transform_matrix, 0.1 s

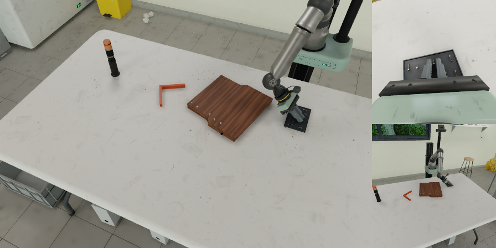R 610 65 778, 11 76 -64, 99 -14 0, 12. Base. Camera 1635 2 1849, -56 -29 -77, -42 91 -3
matrix: 0.095 0.989 0.109 0.610 0.637 -0.145 0.757 0.065 0.765 -0.003 -0.644 0.778; gripper: 0.012
base: 0.000 0.000 0.000

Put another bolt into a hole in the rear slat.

matrix: 0.097 0.989 0.108 0.609 0.638 -0.145 0.756 0.066 0.764 -0.004 -0.645 0.777; gripper: 0.000
